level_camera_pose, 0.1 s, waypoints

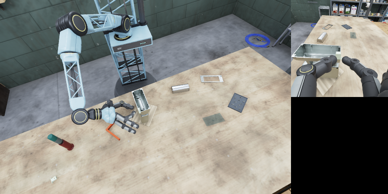R -158 731 412, 86 42 30, 33 0 -94, 12, tips 0 -19 176, 30 124 157, 0 17 178, -30 124 157. Base. Camera 970, -8 82 56, 100 10 0
R460683353586542530533500406012t500500500i500500500m500500500r500500500 B500500500

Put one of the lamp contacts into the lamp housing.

R465678355560577521534499406014m500501500
